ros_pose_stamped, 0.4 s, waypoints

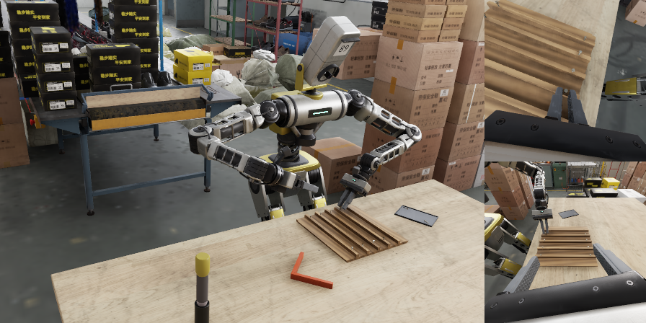R 390 -282 242, 2 89 -46, 98 8 20, 100. L 278 28 40, 11 -65 -75, -99 -15 -1, 12. Base. Camera 1439 -1162 897, -78 48 -39, 50 86 5
right_pose: {position: {x: 0.3903, y: -0.2820, z: 0.2418}, orientation: {x: -0.539, y: -0.662, z: -0.411, w: 0.321}}
right_gripper: {position: 0.0999}
left_pose: {position: {x: 0.2781, y: 0.0280, z: 0.0399}, orientation: {x: 0.707, y: -0.611, z: 0.272, w: 0.227}}
left_gripper: {position: 0.0117}
base: {forward: 0.0000, left: 0.0000, turn_left: 0.000}

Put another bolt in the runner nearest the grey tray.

left_pose: {position: {x: 0.2781, y: 0.0280, z: 0.0409}, orientation: {x: 0.708, y: -0.611, z: 0.272, w: 0.227}}
left_gripper: {position: 0.0200}
